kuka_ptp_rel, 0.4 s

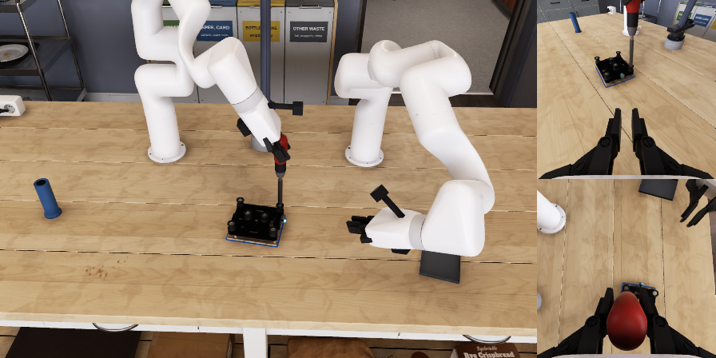R joints -2 -11 44 130 43 45 106, 372 58 244, 0 50 -87, 100 0 0, 34. L joints 2 46 -18 80 48 113 -150, 535 248 141, -54 -72 -43, -80 60 0, 14. Camera 1351 71 936, -78 -4 -63, -4 100 -1

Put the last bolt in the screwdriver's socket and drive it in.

R: PTP_REL {A1 0.24, A2 -0.76, A3 -0.19, A4 0.63, A5 0.60, A6 -0.20, A7 -0.46}
R: GRIP(0.0)
